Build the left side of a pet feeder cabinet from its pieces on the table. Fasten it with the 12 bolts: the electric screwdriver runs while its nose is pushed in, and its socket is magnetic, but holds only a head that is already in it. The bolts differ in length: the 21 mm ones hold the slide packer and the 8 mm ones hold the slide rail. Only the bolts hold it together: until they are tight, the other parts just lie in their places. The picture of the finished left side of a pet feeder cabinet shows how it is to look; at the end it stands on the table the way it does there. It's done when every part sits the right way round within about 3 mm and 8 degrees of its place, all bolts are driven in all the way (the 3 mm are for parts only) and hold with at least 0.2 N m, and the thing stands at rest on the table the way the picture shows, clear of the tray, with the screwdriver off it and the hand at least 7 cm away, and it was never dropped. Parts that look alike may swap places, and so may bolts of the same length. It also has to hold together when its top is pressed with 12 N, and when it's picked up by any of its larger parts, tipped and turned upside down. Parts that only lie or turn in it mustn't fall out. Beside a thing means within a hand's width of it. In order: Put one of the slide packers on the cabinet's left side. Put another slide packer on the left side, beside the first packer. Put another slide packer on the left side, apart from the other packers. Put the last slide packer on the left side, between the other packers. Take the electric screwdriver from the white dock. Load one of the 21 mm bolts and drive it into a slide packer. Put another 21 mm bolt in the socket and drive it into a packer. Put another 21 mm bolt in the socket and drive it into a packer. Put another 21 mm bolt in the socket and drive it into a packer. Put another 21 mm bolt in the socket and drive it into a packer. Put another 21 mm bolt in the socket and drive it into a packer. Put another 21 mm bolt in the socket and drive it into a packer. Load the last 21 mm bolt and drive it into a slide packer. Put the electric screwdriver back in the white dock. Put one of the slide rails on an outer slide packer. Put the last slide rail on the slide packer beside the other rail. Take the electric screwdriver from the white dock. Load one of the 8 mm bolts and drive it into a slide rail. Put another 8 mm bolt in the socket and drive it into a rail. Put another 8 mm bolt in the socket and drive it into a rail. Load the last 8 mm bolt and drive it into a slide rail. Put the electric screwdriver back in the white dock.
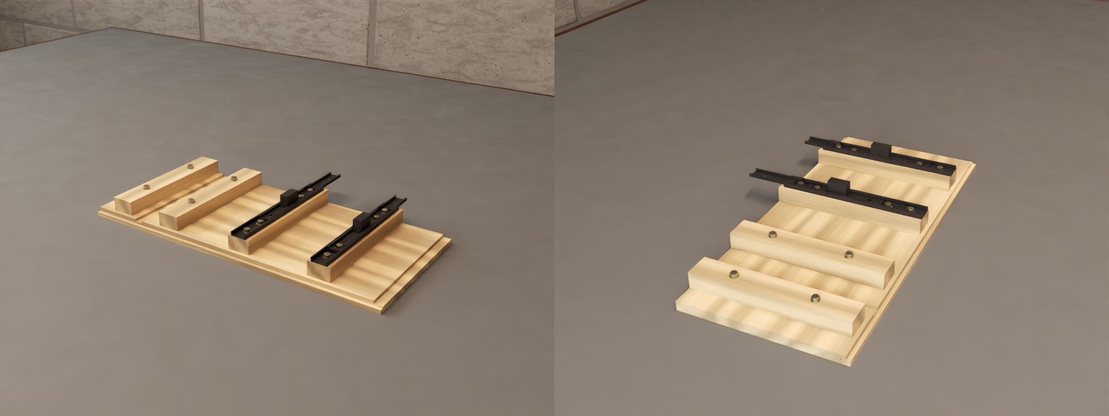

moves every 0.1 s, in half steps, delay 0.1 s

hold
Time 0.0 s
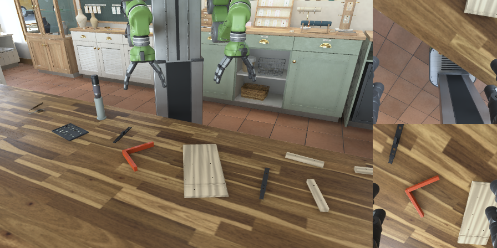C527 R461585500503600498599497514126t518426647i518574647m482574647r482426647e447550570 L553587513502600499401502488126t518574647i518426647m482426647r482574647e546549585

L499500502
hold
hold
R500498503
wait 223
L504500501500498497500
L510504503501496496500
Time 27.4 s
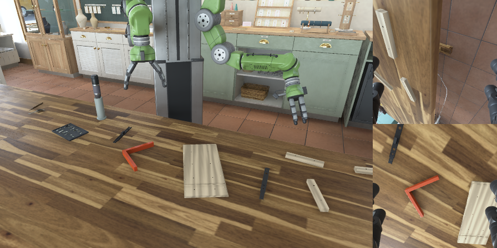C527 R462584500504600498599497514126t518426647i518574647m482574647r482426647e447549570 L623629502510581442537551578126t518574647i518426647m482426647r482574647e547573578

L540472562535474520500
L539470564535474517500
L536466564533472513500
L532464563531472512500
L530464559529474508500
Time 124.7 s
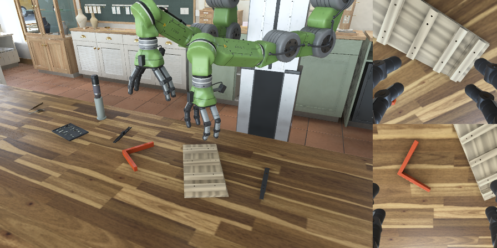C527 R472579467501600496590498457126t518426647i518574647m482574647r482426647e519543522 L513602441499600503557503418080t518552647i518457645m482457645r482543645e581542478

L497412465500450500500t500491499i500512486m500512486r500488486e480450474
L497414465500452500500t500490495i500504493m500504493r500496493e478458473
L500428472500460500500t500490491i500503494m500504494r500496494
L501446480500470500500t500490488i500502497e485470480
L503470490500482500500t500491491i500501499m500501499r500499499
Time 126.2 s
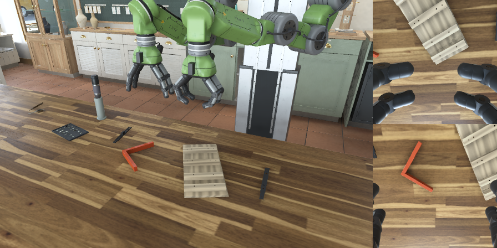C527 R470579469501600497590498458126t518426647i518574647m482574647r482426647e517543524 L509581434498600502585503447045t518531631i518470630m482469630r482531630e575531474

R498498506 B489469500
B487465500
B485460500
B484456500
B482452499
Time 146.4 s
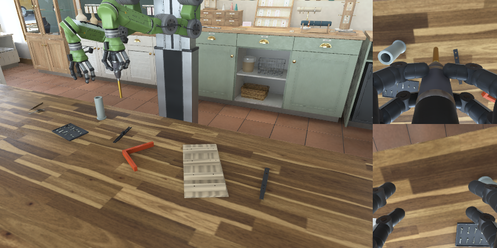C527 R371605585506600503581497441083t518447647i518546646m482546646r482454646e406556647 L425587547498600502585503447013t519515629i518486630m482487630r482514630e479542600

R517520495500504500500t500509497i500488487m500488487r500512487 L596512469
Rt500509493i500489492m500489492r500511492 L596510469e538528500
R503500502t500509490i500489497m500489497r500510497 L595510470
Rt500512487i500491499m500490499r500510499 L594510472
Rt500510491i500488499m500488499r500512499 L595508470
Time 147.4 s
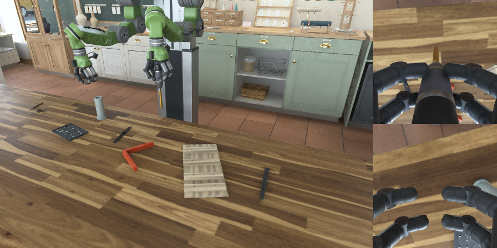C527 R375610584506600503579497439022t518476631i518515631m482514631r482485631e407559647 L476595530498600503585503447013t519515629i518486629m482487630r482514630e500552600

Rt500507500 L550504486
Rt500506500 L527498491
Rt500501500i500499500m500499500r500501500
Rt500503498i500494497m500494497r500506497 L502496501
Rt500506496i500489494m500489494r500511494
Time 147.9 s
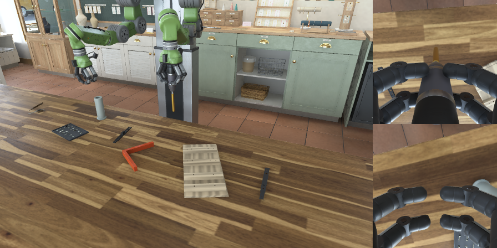C527 R375610583506600503579497439012t518484631i518513631m482513630r482487630e407558647 L486596527499600503585502447013t519515629i518486629m482487630r482514630e502554598

Rt500508496i500489494m500489494r500511494
Rt500500502i500505503m500505503r500495503 B501500500
Rt500497503 B507502500
Ri500508504r500494503 B518505500
Rm500503501 B530508501
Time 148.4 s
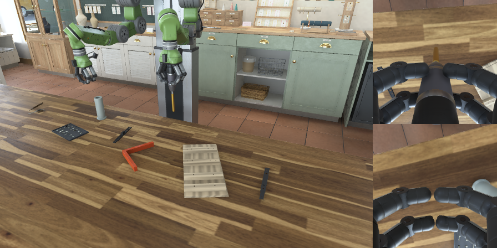C527 R375610583506600503579497439005t518488630i518509629m482510630r482490630e407558646 L485596527499600502585502447013t519515629i518486629m482487630r482514630e502554597

B539511501
B546513501
B551515501
L502498501m501509495 B553515502
B552515502
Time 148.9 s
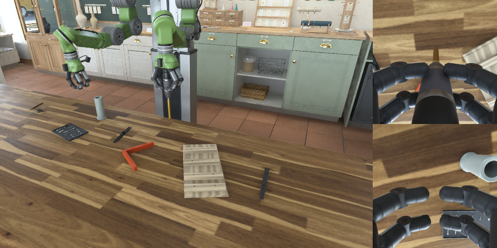C527 R371610562506600503579497439010t518487631i518513631m482513631r482487631e403558625 L482596505499600502585502447013t519515629i518486629m482487630r482514630e498554577

Li501509494 B547513501
Li501509494r501489493 B541511501
B531509501
B521506501
Lm501509495 B510503500
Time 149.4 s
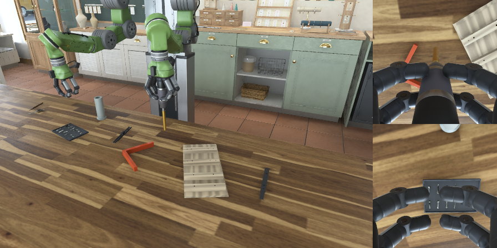C527 R367610537506600503580497439010t518487631i518513631m482513631r482487631e399558602 L478596482499600503585502447013t519515629i518486629m482487630r482514630e495554554

Lm501509495
Lm501509495
Lm501509495
Lm501509495
Lm501509495
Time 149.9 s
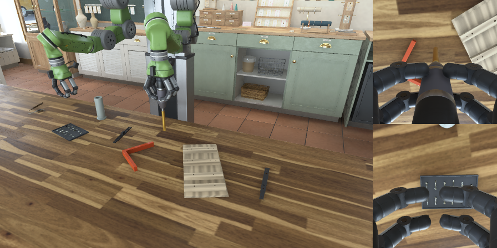C527 R367609536506600503580497439010t518487631i518513631m482513631r482487631e399558599 L478595481499600502585502447013t519515629i518486629m482487630r482514630e494554552

Li501509495m501509495
Li501509495m501509495
Li501509495m501509495
Lm501509495
Lm501509495
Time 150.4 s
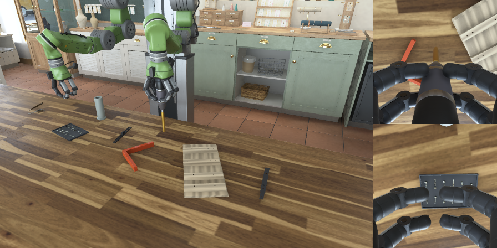C527 R367610535506600503580497439010t518487631i518513631m482513631r482487631e398558599 L478596480499600502585502447013t519515629i518486629m482487630r482514630e494554551

R499502502 Lm501509495
R499516502 Lm501509495
R500534503 Li501509495m501509495
R502556504 Li501509495m501509495
R502576504 Li501509495m501509495
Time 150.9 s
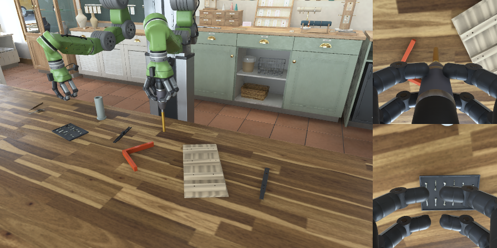C527 R367615535506600504580497439010t518487631i518513631m482513631r482487631e399562599 L478596480499600503585502447013t519515629i518486629m482487630r482514630e494554551

R501590506 Li501509495m501509495
R499592504 Li501509495m501509495
R499584504 Li501509495m501509495
R500568503 Li501509495m501509495
R502546504 Li501509495m501509495
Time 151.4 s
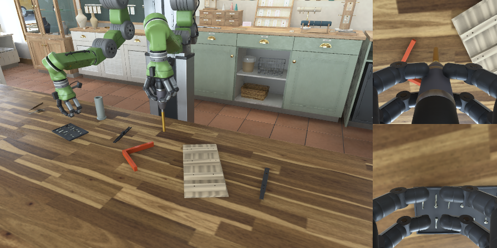C527 R367637536507600504580497439010t518487631i518513631m482513631r482487631e399571600 L478596480499600502585502447013t519515629i518486629m482487630r482514630e494554551

R502524501 Li501509495m501509495
R500510503 Li501509495m501509495
Li501509495m501509495
R500500503 Li501509495m501509495
Li501509495m501509495
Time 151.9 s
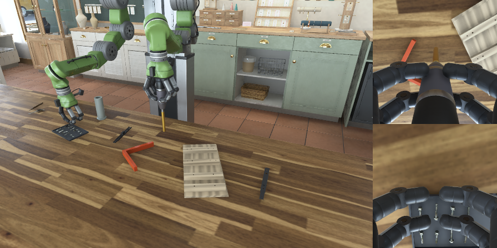C527 R367642536506600503579497439010t518487631i518513631m482513631r482487631e399572600 L478596480499600502585502447013t519515629i518486629m482487630r482514630e494554551

Li501509495m501509495
Li501509495m501509495
Li501509495m501509495
Li501509495m501509495
Li501509495m501509495
Li501509495m501509495
Li501509495m501509495
Li501509495m501509495
Li501509495m501509495
Li501509495m501509495
Li501509495
Li501509495r501489494
Li501509495r501489494
Li501509495
Li501509495
Li501509495
Li501509495
Li501509495
Li501509495
Li501509495
Li501509495
Li501509495r501489494
Li501509495m501509494r501489493
R500502500499502502500 Li501509495m501509494r501489493
R500510497496506502500 Li501509495r501489494
R500518497495506503500 Li501509495m501509495r501489494
R499522494493506505500 Li501509495m501509495r501489494
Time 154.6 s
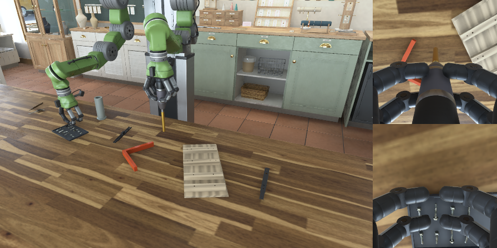C527 R367644535505600502578497437010t518487631i518513631m482513631r482487631e399573600 L478596480499600502585502447013t519515629i518486629m482487630r482514630e494554551

R500520497495506503500 Li501509495m501509495r501489494
R500516500 Li501509495m501509495r501489494
R499512502 Li501509495m501509495r501489494
R500510500 Li501509495m501509495r501489494
R502506501 Li501509495m501509495r501489494
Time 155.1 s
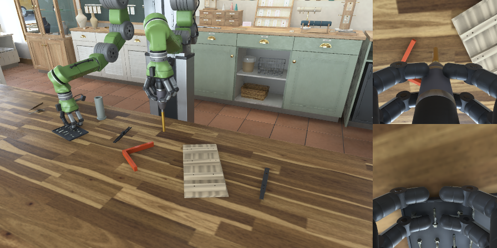C527 R367648534503600499576497435010t518487631i518513631m482513631r482488630e399575601 L478596480499600502585502447013t519515629i518486629m482488630r482514630e494554551

Li501509495m501509495r501489494
Li501509495m501509495r501489494
Rt500502500i500499500 Li501509495m501509494r501489493
Ri500498499m500499499r500500501 Li501509495m501509494r501489493
Rt500504498i500495498m500496498r500503499 Li501509495m501509495r501489494
Rt500504498i500495497m500494497r500505498 Li501509495m501509495r501489494
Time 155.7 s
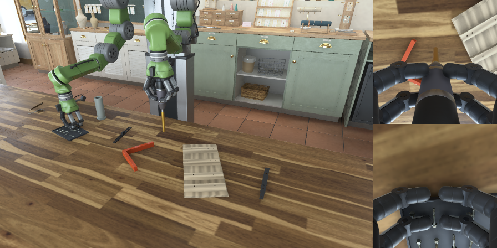C527 R367648534503600499576497435005t518489630i518511630m482511630r482489629e400575601 L478596480499600502585502447013t519515629i518486629m482487630r482514630e494554551

Ri500495498 Li501509495m501509495r501489494
Rt500502499m500496499r500503499 Li501509495m501509495r501489494
R500500503t500502500i500497500m500497500r500502500 Li501509495m501509495r501489494
Rr500503500 Li501509495m501509494r501489493
Rt500502500i500497499m500497499 Li501509495m501509494r501489493
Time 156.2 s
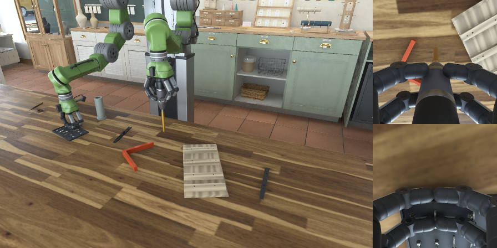C527 R367649534503600499576497435000t518493629i518506628m482507629r482493628e399575601 L478596480499600502585502447013t519515629i518486629m482488630r482514630e494554551

Rt500502499m500496498r500503499 Li501509495m501509495r501489494
Rm500496498r500503499 Li501509495m501509495r501489494
Rt500502499 Li501509495m501509495r501489494
Li501509495m501509494r501489493
Li501509495m501509494r501489493
R500500503 Li501509495m501509495r501489494
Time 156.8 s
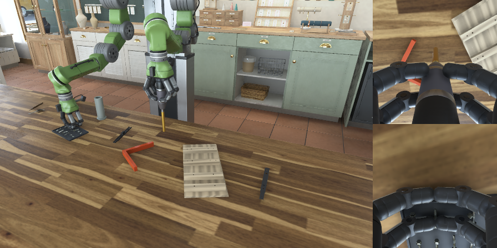C527 R367649534503600499576497435000t518493629i518506629m482507629r482493629e400575601 L478596480499600502585502447013t519515629i518486629m482487630r482514630e494554551

R500498503 Li501509495m501509495r501489494
R500494503 Li501509495m501509495r501489494
R500490503 Li501509495m501509494r501489493
R502486501 Li501509495m501509494r501489493
R500482503 Li501509495m501509495r501489494
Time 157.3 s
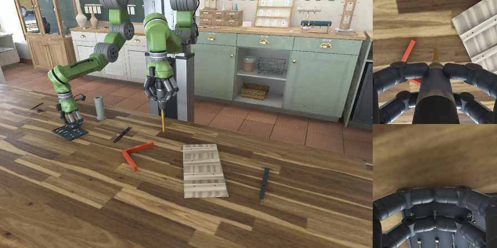C527 R367647534503600499576497435000t518493629i518506629m482507629r482493629e400575601 L478596480499600502585502447013t519515629i518486629m482487630r482514630e494554551

R499478502 Li501509495m501509495r501489494
R499474502 Li501509495m501509495r501489494
R502472501 Li501509495m501509494r501489493
R502476501 Li501509495m501509494r501489493
R500482503 Li501509495m501509495r501489494
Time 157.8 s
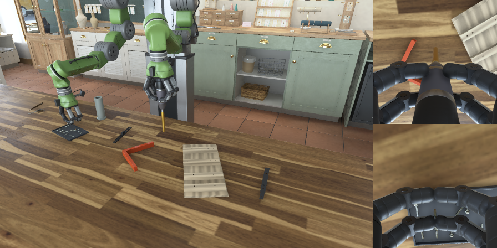C527 R367641534503600499576497435000t518493629i518506629m482507629r482493629e400573601 L478596480499600502585502447013t519515629i518486629m482487630r482514630e494554551

Li501509495m501509495r501489494
Li501509495m501509495r501489494
Li501509495m501509494r501489493
Li501509495m501509494r501489493
Li501509495m501509494r501489494
Li501509495m501509495r501489494
Li501509495m501509495r501489494
Li501509495m501509494r501489494
Li501509495m501509494r501489494
Li501509495m501509494r501489494
R500496503498496499500 L496496505i501509495m501509495r501489494
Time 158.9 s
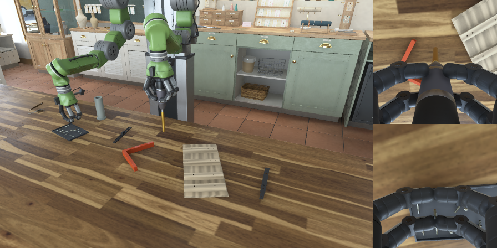C527 R367640535503600499576497435000t518493629i518506629m482507629r482493629e400572601 L478596480499600502585502447013t519515629i518486629m482488630r482514630e494554551

R500494503495492496500 L491496505502500501500i501509495m501509495r501489494
R500492503491484493500 L480494509502498501500i501509495m501509494r501489494
R500490503487476487500 L469492514502496504500i501509495m501509494r501489494
R500488503480464484500 L458490518503496505500i501509495m501509494r501489494
R500486503472456480500 L448490520505496507500i501509495m501509494r501489493e485494496
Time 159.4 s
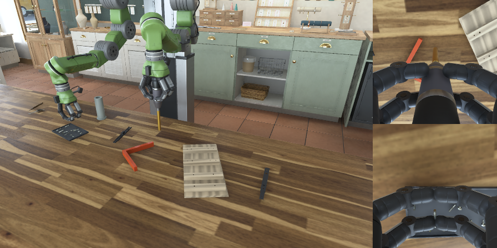C527 R367638534513599491586485451000t518493629i518506629m482507629r482493629e399573604 L472595482497600504586505449013t519515629i518486629m482488630r482514630e493552552

R500482500463448479500 L435490525507496508500i501509495m501509494r501489493
R501480498459440478500 L425492527508494509500i501509495m501509495r501489494
R501480496452438480500 L421488529508494509500i501509495m501509495r501489494e478492495
R502484494447440483500e483512509 L421490529508494509500i501509495m501509495r501489494
R505484491442442487500 L421492529508492509500i501509495m501509495r501489494
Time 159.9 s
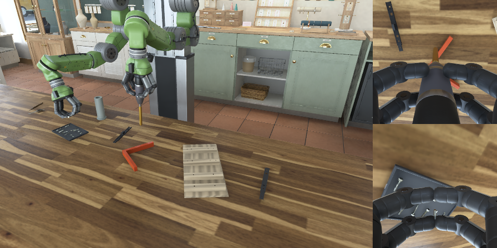C527 R368634532540586469592461509000t518493629i518506629m482507629r482493629e396577609 L453593489490599511588514454013t519515629i518486629m482488630r482514630e488551551

R504482485439444490500 L419488528508492509500i501509495m501509494r501489493
R506486487437448493500 L420494531510494510500i501509495m501509494r501489493
R505484484434454496500 L421490529510494510500i501509495m501509494r501489493
R507486485440462498500 L421492529508494509500i501509495m501509495r501489494
R508486486446468501500 L421492529508494509500i501509495m501509495r501489494
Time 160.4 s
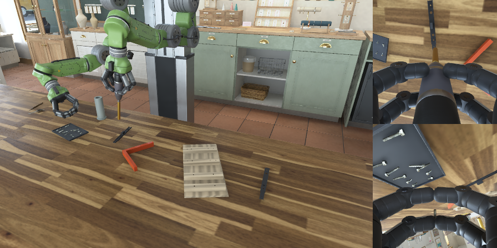C527 R370630527561563451575474561000t518493629i518506629m482507629r482493629e392579609 L433592495482597517589523461013t519515629i518486629m482488630r482514630e483547550

R507488488456476501500 L421492529508494509500i501509495m501509495r501489494
R506490492464484500500 L421490526510492510500i501509495m501509494r501489493e469500488
R504492495476490501500e492500497 L422492528510492510500i501509495m501509494r501489493
R504496498486494502500 L422492528508494509500i501509495m501509494r501489493
R504494498 L421490529508494509500i501509495m501509494r501489493
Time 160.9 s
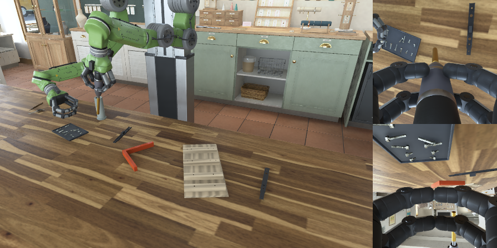C527 R371627524570546445563498578000t518493629i518506629m482507629r482493629e389581608 L409590503474593524589533469013t519515629i518487629m482488630r482514630e473545548

L422494530508494509500i501509495m501509495r501489494
L425492527508494509500i501509495m501509495r501489494
L432494525508494509500i501509495m501509495r501489494
L443496521507494508500i501509495m501509494r501489493
L452496518505496507500i501509495m501509495r501489493
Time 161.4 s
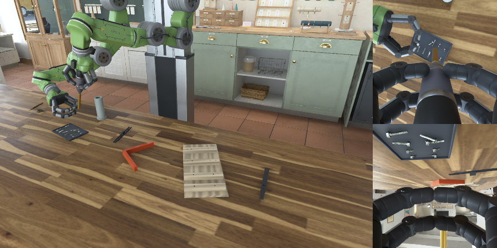C527 R371627524570546445563499578000t518493629i518506629m482507629r482493629e389581608 L391589510467590530588540476013t519515629i518487629m482488630r482514630e466544546

L464494513503498505500i501509495m501509495r501489494
L477496510502498504500i501509495m501509495r501489494
L488496506i501509495m501508495r501489493
Li501509495m501508495r501489493
Li501509495m501508495r501489493
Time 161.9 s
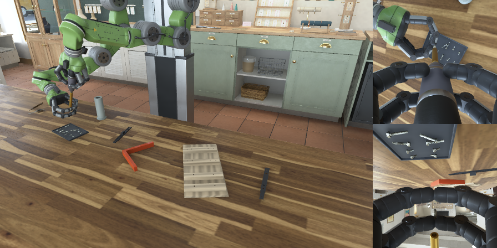C527 R371627524570546445563498578000t518493629i518506629m482507629r482493629e389581608 L383589512464588531588543478013t519515629i518487629m482488630r482514630e462544546

Li501509495m501508495r501489494
Li501509495m501508495r501489494
Li501509495m501508495r501489493
Li501509495m501508495r501489493
Li501509495m501508495r501489493
Li501509495m501508495r501489494
Li501509495m501508495r501489494
Li501509495m501508495r501489493
Li501509495m501508495r501489493
Li501509495m501508495r501489493
Li501509495m501508495r501489494
Li501509495m501508495r501489494
Li501509495m501508495r501489493
Li501509495m501508495r501489493
Li501509495m501508495r501489493
Li501509495m501508495r501489493
Li501509495m501508495r501489493
Li501509495m501508495r501489494
L504496501501498498500i501508496m501507496r501490494
L504498501502494497500t500496497i501507496m501507496r501490494
L503498500504488495500t500497498i501507497m501506497r501491495
L503498500505486497500i501506497m501506497r501491495
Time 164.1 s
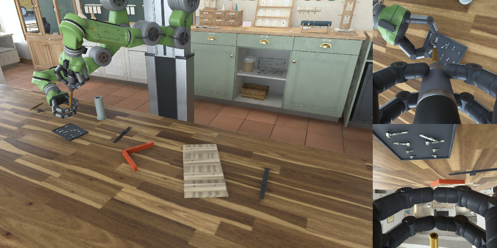C527 R371627524570546445563498578000t518493629i518506629m482507629r482493629e389581608 L384589512465588531589542481013t519515629i518487629m482488630r482514630e462543546

L503496500505488497500i501506497m501506497r501491495
Li501506496m501506497r501492495e498506496
Li501506496m501505497r501492495
L504498501i501506497m501505497r501492495
Li501506497m502505497r501492495
